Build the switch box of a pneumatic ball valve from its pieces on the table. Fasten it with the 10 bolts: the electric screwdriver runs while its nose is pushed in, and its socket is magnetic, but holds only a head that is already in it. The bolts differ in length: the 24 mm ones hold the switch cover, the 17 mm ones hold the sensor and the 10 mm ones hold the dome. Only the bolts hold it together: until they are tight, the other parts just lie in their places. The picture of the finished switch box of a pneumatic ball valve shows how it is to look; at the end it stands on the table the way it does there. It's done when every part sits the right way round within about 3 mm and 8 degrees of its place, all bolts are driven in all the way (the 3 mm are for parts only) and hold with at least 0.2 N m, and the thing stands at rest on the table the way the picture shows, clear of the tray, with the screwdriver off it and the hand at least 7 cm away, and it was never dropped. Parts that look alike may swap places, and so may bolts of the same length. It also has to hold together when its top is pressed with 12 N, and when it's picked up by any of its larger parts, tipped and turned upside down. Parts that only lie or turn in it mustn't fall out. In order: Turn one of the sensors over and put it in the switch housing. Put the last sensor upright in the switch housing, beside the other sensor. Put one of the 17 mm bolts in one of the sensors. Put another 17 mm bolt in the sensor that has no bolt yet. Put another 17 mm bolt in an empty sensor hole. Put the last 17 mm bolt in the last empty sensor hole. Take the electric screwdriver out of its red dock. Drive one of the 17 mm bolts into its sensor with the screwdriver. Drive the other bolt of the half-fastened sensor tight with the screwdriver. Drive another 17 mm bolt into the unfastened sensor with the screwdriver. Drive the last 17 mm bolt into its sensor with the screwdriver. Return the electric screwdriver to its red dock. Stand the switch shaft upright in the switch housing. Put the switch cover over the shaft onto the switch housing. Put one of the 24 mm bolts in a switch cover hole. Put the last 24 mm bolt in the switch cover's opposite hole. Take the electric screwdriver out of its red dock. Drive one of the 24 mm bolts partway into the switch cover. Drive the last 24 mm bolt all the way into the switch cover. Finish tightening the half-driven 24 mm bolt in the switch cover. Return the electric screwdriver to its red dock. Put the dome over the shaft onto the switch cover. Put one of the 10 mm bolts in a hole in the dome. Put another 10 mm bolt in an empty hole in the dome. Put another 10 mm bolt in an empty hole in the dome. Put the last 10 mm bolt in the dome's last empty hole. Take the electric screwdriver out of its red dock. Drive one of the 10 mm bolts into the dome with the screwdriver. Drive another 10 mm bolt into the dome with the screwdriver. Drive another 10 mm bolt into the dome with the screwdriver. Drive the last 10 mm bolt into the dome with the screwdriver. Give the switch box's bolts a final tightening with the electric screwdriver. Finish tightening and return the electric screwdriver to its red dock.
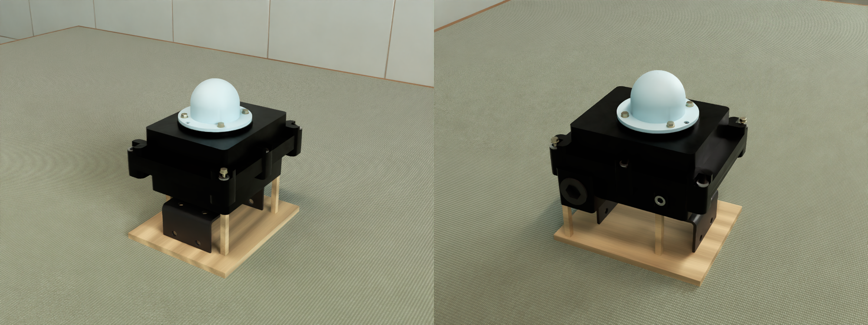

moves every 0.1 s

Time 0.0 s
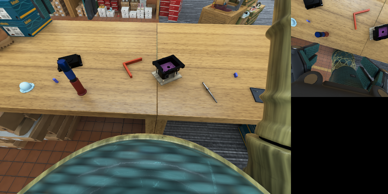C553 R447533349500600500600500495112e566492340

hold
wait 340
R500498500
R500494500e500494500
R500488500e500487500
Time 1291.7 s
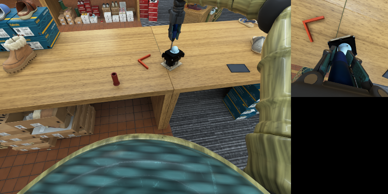C553 R546604463501600500599499515031e598533355

R500507500
hold
hold
R500508500
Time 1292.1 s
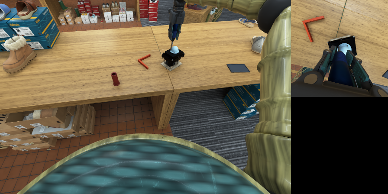C553 R546604463501600500599499515031e598533355

hold
hold
hold
R500507500
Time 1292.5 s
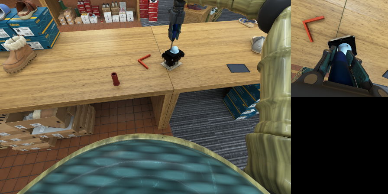C553 R546604463501600500599499515031e598533355

hold
hold
hold
hold
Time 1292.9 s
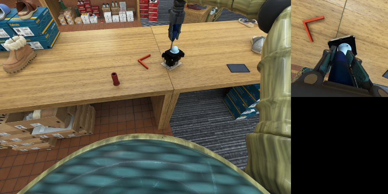C553 R546604463501600500599499515031e598532355

Re477470497
hold
hold
R500507500
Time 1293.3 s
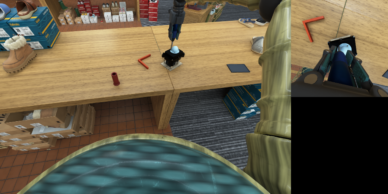C553 R546604463501600500599499515031e592524354

hold
hold
hold
hold
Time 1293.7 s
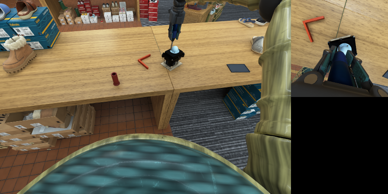C553 R546604463501600500599499515031e592524354

hold
hold
hold
hold
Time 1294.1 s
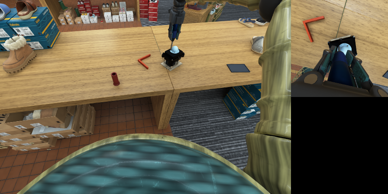C553 R546604463501600500599499515031e592524354

R500504500
R500498500
R500492500
R500488499
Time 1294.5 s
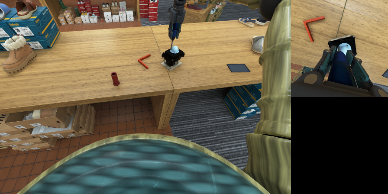C553 R546602462501600499599499515031e592523353

R502478501
R504469505
R511477513
R519494521
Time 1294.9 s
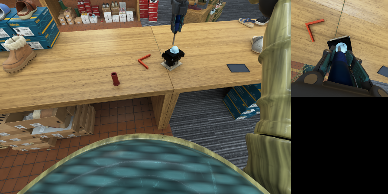C553 R550593467501600499599499515031e590521353

R518510519
R510516510e500516507
R502512502
hold
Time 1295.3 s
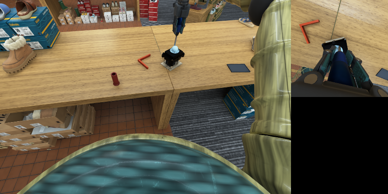C553 R554598470501600499599499515031e588528356

R499499499
hold
hold
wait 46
R500499499
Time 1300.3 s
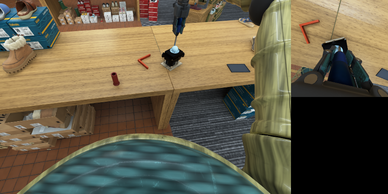C553 R553599470501600499599499515031e588528356

R501501497
R502502495
R501502495500500501500
R500501497
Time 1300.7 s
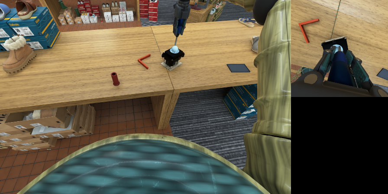C553 R554600469500600500599500515031e590527355

R499502499
R499502500
R499502499
hold
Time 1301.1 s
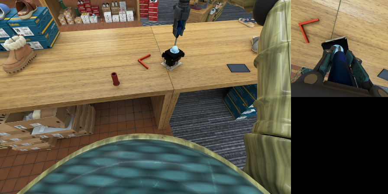C553 R554601469500600500599500515031e591527355

hold
hold
hold
hold
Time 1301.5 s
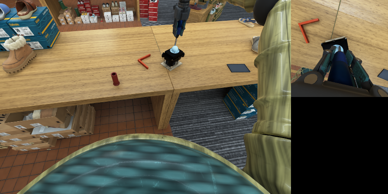C553 R554601469500600500599500515031e591527355

hold
hold
hold
hold
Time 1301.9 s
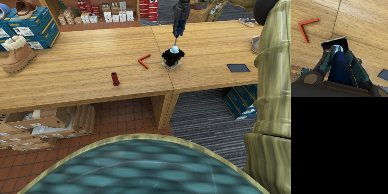C553 R554601469500600500599500515031e591527355

R500499499
hold
R500500499
hold
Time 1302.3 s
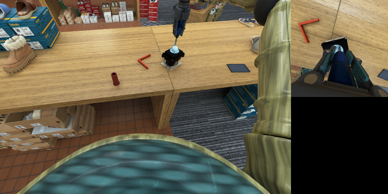C553 R554601469500600500599500515031e591527355

R501500500
hold
R501499500
hold
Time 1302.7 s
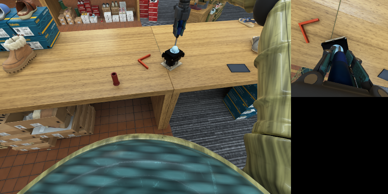C553 R555601469500600499599500515031e591528355

R501499501
hold
hold
hold
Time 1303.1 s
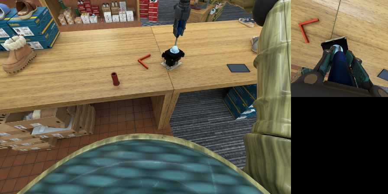C553 R555601469500600499599500515031e591528355

hold
R499499499
R499499498
R499499498
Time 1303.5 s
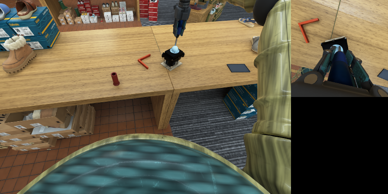C553 R555601469500600500599500515031e591527355

hold
hold
hold
hold
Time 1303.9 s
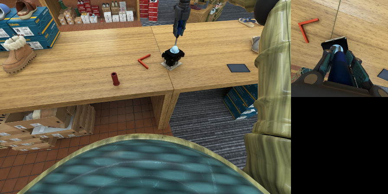C553 R555601469500600500599500515031e591527355

hold
hold
hold
R500501500
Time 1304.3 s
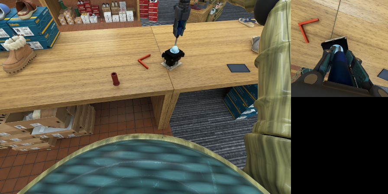C553 R555601469500600500599500515031e591527355

R500504500
R500505499
R500505499
R500505500
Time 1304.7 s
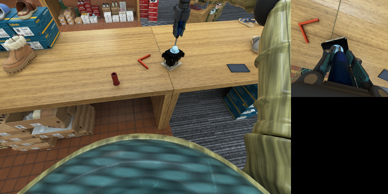C553 R554602469500600500599500515031e591527355

R500505500
R500506500
hold
R500506500
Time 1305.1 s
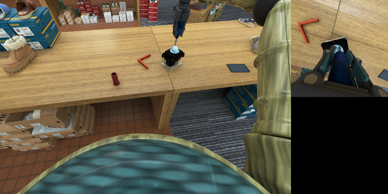C553 R554602469500600500599500515031e591528356

hold
hold
R501507499
hold
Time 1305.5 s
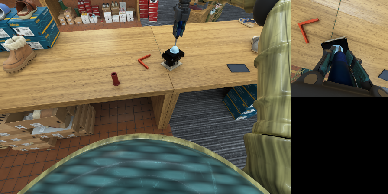C553 R554602469500600500599500515031e591528356

hold
R500507500
hold
hold
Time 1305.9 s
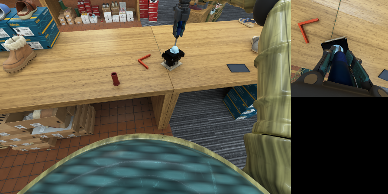C553 R554602469500600500599500515031e591528356

hold
hold
hold
hold
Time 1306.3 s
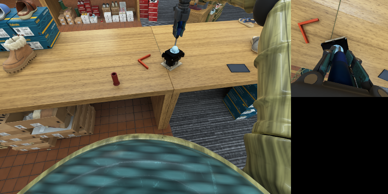C553 R554602469500600500599500515031e591528356

hold
hold
hold
hold
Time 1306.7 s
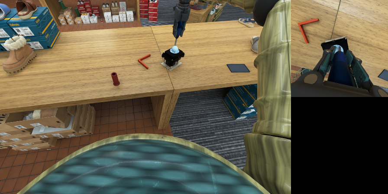C553 R554602469500600500599500515031e591528356

hold
hold
R501508500
hold
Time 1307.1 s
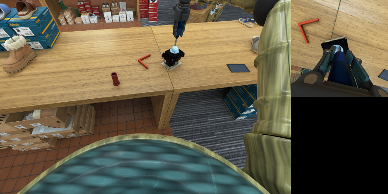C553 R554602469500600500599500515031e591528356

hold
hold
hold
hold
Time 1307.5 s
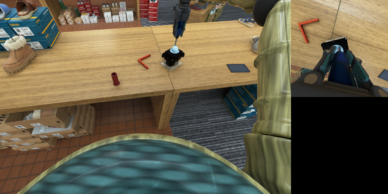C553 R555602469500600500599500515031e591528356

R500503500
R500497500
R500492502
R499491505
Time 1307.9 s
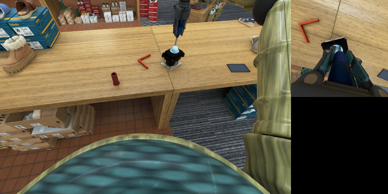C553 R555600469500600499599500515031e590527355

R498491505
hold
hold
hold
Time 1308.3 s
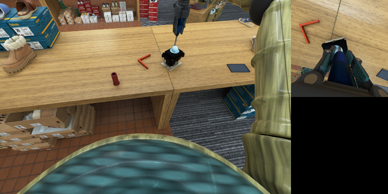C553 R554599470500600499599500515031e588527356

hold
hold
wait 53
R500499498
R500500496
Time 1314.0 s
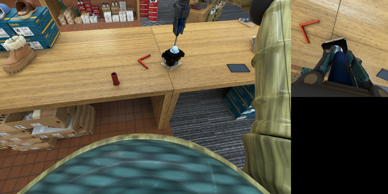C553 R554599470500600499599500515031e589527356

R500501495
R499501496
R499502498
R499502499
